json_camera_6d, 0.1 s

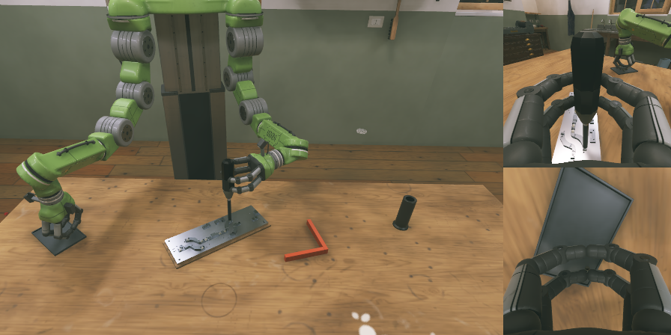R -566 192 963, -12 73 67, 19 -65 74, 0, tips 18 -7 130, 18 6 130, -18 7 131, -18 -7 131. L -66 37 923, -83 38 -40, -55 -47 70, 27, tips 18 21 146, 18 -22 146, -18 -22 145, -18 21 145. Base. Camera 717, 1 -84 -55
{"right": {"position": [-0.566, 0.192, 0.963], "rotation": [-0.974, -0.217, 0.066, 0.194, -0.647, 0.738], "gripper": 0.000, "thumb": [0.018, -0.007, 0.130], "index": [0.018, 0.006, 0.130], "middle": [-0.018, 0.007, 0.131], "ring": [-0.018, -0.007, 0.131]}, "left": {"position": [-0.066, 0.037, 0.923], "rotation": [-0.077, -0.798, -0.597, -0.546, -0.468, 0.695], "gripper": 0.027, "thumb": [0.018, 0.021, 0.146], "index": [0.018, -0.022, 0.146], "middle": [-0.018, -0.022, 0.145], "ring": [-0.018, 0.021, 0.145]}, "base": [0.000, 0.000, 0.000]}

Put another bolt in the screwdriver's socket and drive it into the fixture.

{"right": {"position": [-0.564, 0.186, 0.958], "rotation": [-0.967, -0.237, 0.089, 0.225, -0.637, 0.737], "gripper": 0.000, "thumb": [0.018, -0.006, 0.130], "index": [0.018, 0.003, 0.129], "middle": [-0.018, 0.002, 0.128], "ring": [-0.018, -0.003, 0.129]}, "left": {"position": [-0.066, 0.042, 0.926], "rotation": [-0.078, -0.797, -0.598, -0.546, -0.468, 0.695], "gripper": 0.012, "thumb": [0.018, -0.009, 0.131], "index": [0.019, 0.021, 0.120], "middle": [-0.017, 0.020, 0.120], "ring": [-0.017, -0.020, 0.123]}, "base": [0.000, 0.000, 0.000]}
